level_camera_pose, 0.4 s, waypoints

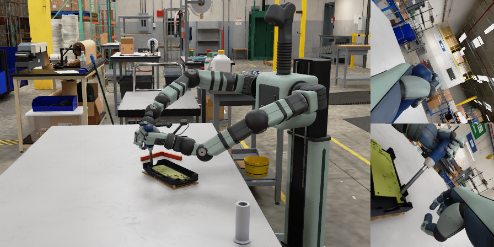R -181 505 1770, -11 95 -31, -31 -33 -89, 4, tips 14 28 90, 15 51 92, 5 37 62, -8 34 56. L -175 370 1653, -69 -48 54, 66 -13 74, 0, tips 31 -53 86, 16 -30 65, 5 -27 63, -7 -23 60. Base. Camera 589, 0 22 98, 100 1 0
R455626692489595469469467411004t500500500i500500500m500500500r500500500 L456593663431452554566487574000t500500500i500500500m500500500r500500500 B500500500

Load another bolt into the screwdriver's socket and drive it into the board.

R455626693489595469469467411004t500500501m500500499 L456592661431449551566484573000t497490494i500493477m500491480r499487480
